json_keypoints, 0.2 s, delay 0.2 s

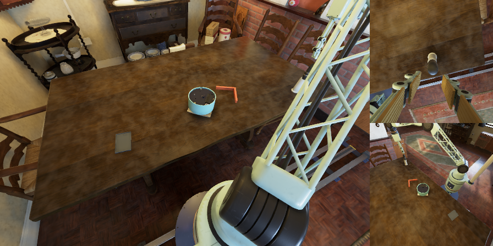R 474 -835 261, -17 6 -98, -39 -92 1, 56. Base. Camera 48 180 670, 56 -25 -79, -41 -91 0
{"arm": {"points": [494.1, -842.7, 379.2, 488.8, -800.3, 260.8, 458.9, -870.3, 261.5]}, "base": [0.0, 0.0, 0.000]}

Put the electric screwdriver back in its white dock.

{"arm": {"points": [494.6, -842.5, 381.8, 488.7, -799.3, 263.7, 458.7, -869.2, 264.2]}}
